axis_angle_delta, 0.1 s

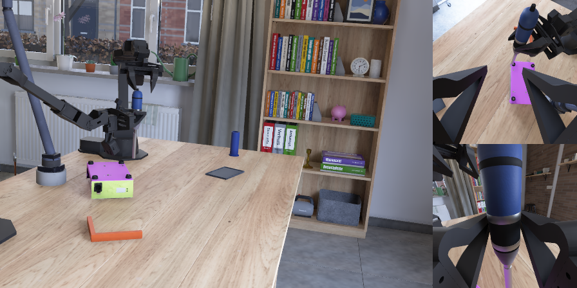R 316 7 1034, 48 88 7, 88 -48 0, 34. L 285 110 1100, 35 -61 -71, -85 -52 3, 50. Camera 897 -1465 1298, -21 95 -22, 97 23 7

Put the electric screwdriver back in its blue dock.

right position: -0.1 3.3 -0.7; rotation: -0.03 0.02 1.00 1.6; gripper: 2.9
left position: 0.0 0.1 0.3; rotation: 0.16 -0.85 -0.51 1.6
